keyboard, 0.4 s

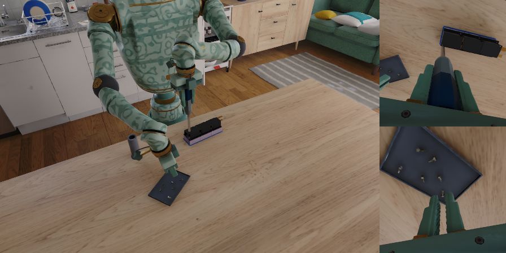R -95 695 600, 20 98 8, -37 0 93, 10. L -35 530 811, 0 100 0, 86 0 51, 29. Base. Camera 1517, -3 63 78, 100 5 0

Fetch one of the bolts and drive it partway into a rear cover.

R> f3 L> x29
